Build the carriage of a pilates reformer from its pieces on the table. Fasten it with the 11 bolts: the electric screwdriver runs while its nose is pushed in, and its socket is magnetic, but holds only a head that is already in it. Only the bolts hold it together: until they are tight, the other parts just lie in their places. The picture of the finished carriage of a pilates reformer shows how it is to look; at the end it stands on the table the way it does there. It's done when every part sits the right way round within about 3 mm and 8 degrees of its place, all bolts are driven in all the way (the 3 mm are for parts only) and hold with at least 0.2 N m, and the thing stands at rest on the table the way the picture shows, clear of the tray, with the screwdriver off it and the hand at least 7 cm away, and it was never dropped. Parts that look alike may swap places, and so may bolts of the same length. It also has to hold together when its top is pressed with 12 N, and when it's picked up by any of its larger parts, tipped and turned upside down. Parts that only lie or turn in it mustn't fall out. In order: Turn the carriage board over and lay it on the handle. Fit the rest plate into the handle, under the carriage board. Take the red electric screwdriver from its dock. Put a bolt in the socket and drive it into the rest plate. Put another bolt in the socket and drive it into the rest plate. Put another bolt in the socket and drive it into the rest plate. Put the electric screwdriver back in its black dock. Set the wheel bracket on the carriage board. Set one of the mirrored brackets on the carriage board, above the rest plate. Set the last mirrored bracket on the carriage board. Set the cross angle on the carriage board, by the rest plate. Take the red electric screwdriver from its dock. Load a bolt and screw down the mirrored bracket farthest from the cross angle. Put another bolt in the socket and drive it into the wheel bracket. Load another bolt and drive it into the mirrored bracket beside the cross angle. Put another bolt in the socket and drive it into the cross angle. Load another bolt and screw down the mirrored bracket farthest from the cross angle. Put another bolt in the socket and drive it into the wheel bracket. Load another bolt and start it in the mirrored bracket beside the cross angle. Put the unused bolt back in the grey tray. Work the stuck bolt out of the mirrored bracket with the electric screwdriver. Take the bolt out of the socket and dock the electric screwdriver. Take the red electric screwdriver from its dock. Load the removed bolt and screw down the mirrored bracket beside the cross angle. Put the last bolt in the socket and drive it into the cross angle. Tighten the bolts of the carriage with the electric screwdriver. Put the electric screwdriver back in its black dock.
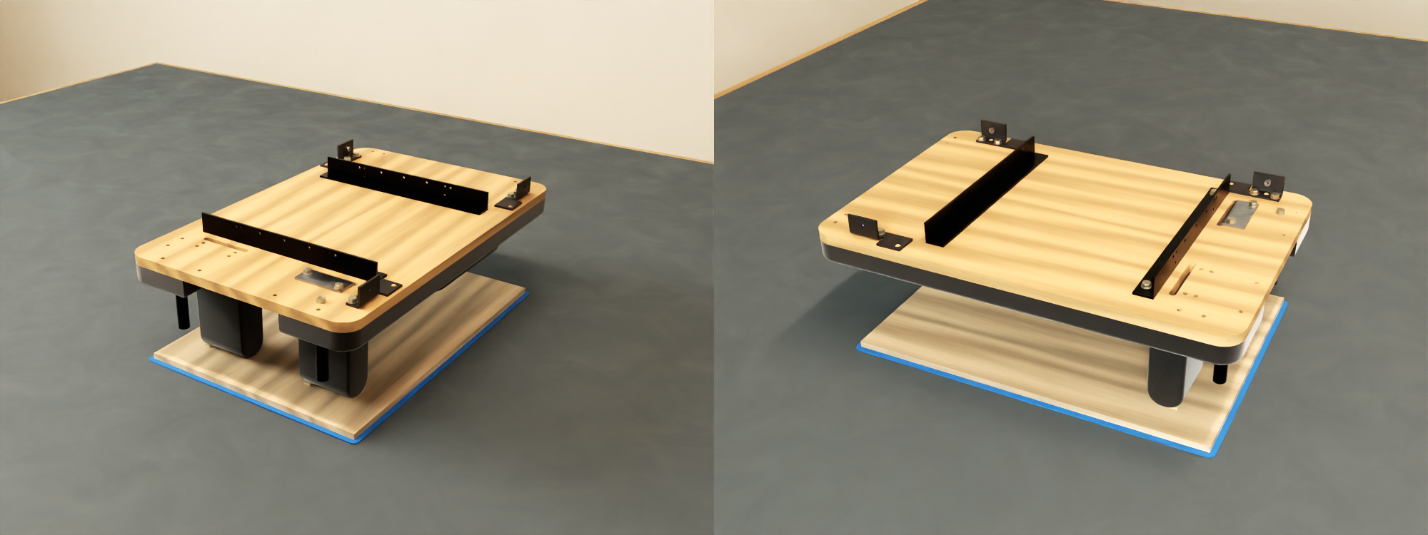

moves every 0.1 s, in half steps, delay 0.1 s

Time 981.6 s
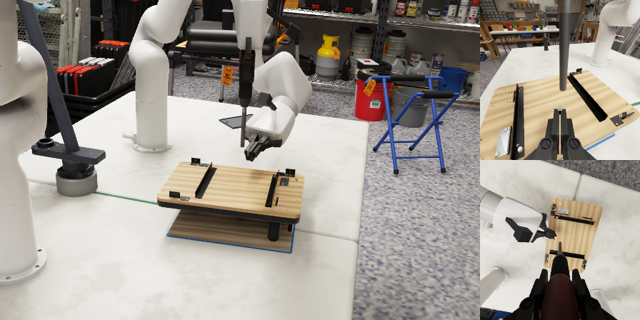C524 R505566513501600500500500400034e415514457 L510616519453535419414500550002e477523616

L493506489
hold
L500500500
hold
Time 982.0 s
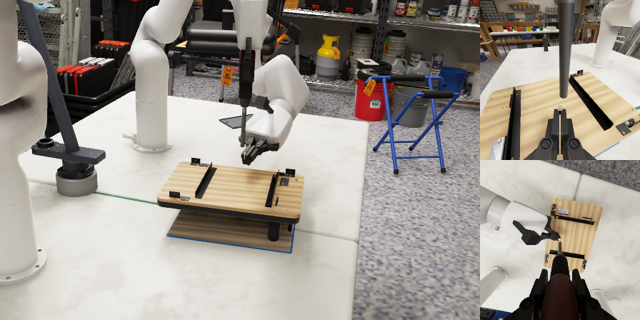C524 R505566513501600500500500400034e415514457 L509617518453536419413500550002e477522615

hold
hold
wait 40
L500496500
L496492500
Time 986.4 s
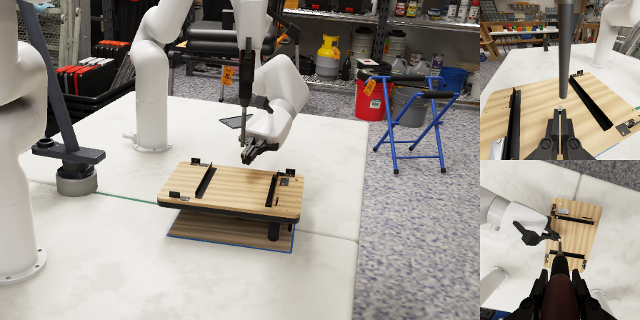C524 R505566513501600500500500400034e415514457 L509617518453536419413500550002e477522615

L494488499
L492486498
L495486497
L497488498
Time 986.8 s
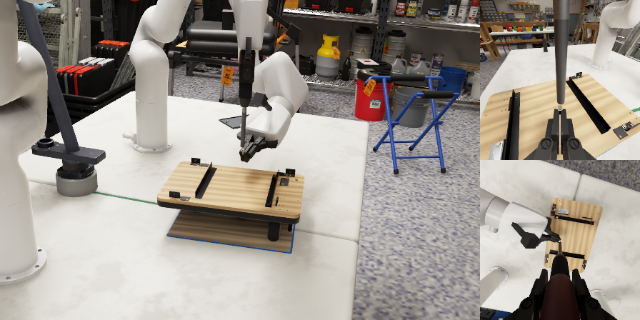C524 R505566513501600500500500400034e415514457 L508614518453536419413500550002e474521615

L498492499
L502494501
hold
hold
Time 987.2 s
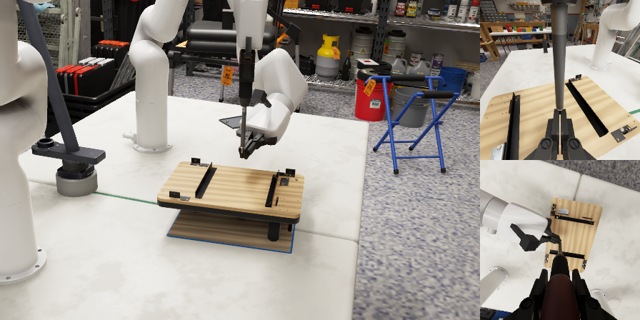C524 R505566513501600501500501400034e415514457 L508613517453536419413499550002e473520614

L501498498
hold
hold
hold
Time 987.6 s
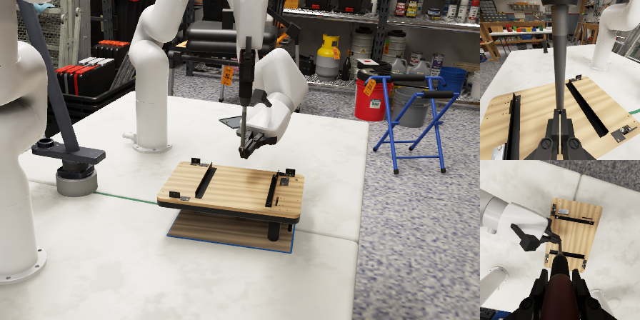C524 R505566513501600500500500400034e414514457 L508613517453536419413500550002e473520614

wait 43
L501498503
L502498504
hold
L503498502499500502500
L502498501
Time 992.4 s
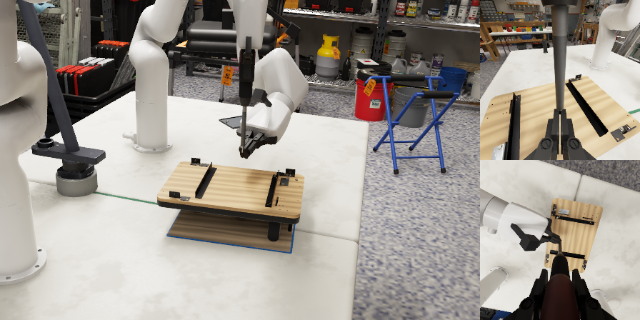C524 R505566513501600501500501400034e414514457 L508613518453536419413499550002e473520615

R498500499498504499500 L501498498
R498500499497518501500
R498500499499532502500
R498500499499542502500
